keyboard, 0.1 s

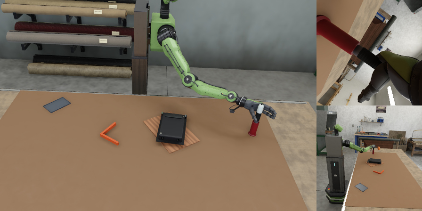R 641 1020 1273, 29 5 -95, 95 4 30, 96, tips 15 -12 123, 21 105 124, 4 106 125, -13 106 122. Base. Camera 1953, 3 60 80, 100 -4 0

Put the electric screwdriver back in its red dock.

> a2 w11 q1
